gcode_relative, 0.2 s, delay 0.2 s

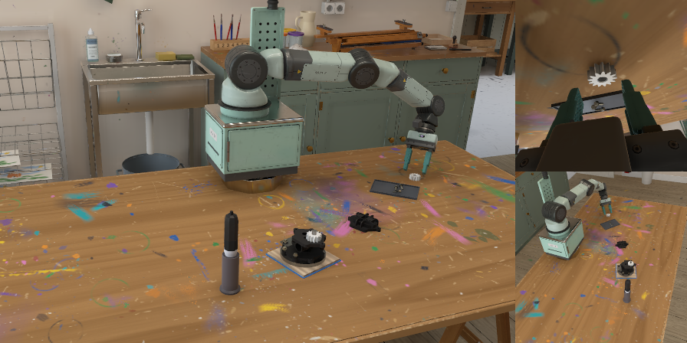R 134 537 38, 38 -40 -83, 72 69 0, 52. Camera 1626 -619 775, -86 34 -39, 35 94 4

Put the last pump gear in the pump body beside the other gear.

G91 G1 X-0.3 Y2.0 Z-4.8 A-2.5 B-3.5 C7.7 S51.8
